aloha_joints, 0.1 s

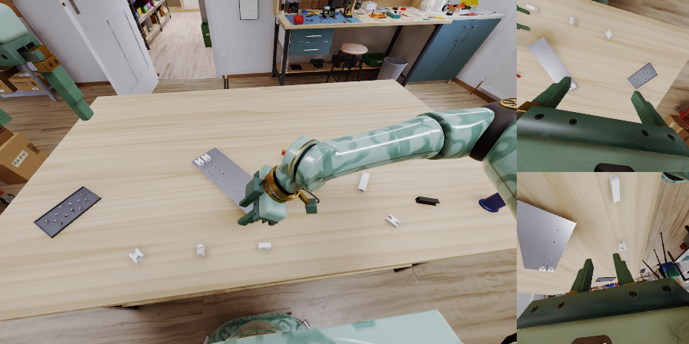R joints 96 36 -101 129 85 -56 29, 381 0 123, 7 56 -82, -99 12 0, 37. L joints 135 55 -97 103 163 -134 99, 460 288 362, 0 0 -100, 0 100 0, 110. Torso joints 255. Base. Camera 177 -9 523, 62 -8 -78, -12 -99 0
[2.356, 0.957, -1.698, 1.789, 2.845, -2.331, 1.730, 1.00, 1.674, 0.632, -1.761, 2.243, 1.486, -0.980, 0.503, 0.33, 0.255, 0.000, 0.000, 0.000]

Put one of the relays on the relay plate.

[2.355, 0.957, -1.698, 1.790, 2.844, -2.330, 1.730, 1.00, 1.531, 0.512, -1.743, 2.185, 1.274, -0.917, 0.564, 0.33, 0.255, 0.000, 0.000, 0.000]
